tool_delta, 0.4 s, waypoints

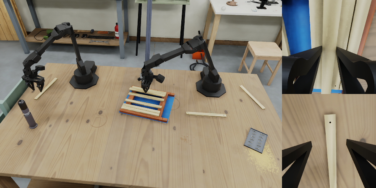R -706 947 1114, 1 100 0, -95 1 30, 56. L 37 944 1099, 0 100 -1, 29 1 96, 21. Camera 1005, 0 66 75, 100 0 0

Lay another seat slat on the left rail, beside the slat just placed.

R500500500500500500499 L494501508500503500496
